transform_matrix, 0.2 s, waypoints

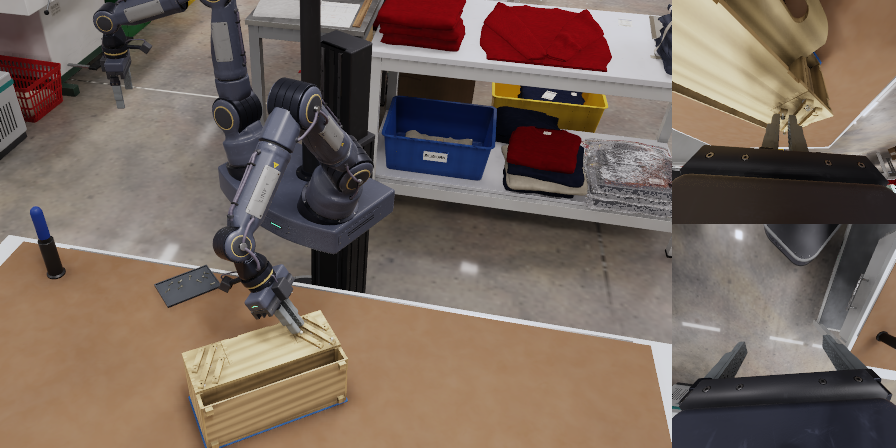R 235 -488 312, 0 0 -100, 71 71 0, 110. L 463 409 175, -22 52 -83, -94 -34 4, 11. Base. Camera 1134 1082 1186, -60 -51 -62, -66 75 2
right matrix: -0.705 0.709 -0.001 0.235 0.709 0.705 0.002 -0.488 0.002 0.001 -1.000 0.312; gripper: 0.110
left matrix: 0.260 -0.940 -0.220 0.463 -0.786 -0.338 0.517 0.409 -0.561 0.039 -0.827 0.175; gripper: 0.011
base: 0.000 0.000 0.000

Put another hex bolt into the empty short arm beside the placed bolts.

left matrix: 0.152 -0.968 -0.201 0.462 -0.824 -0.236 0.515 0.396 -0.545 0.088 -0.834 0.195; gripper: 0.014
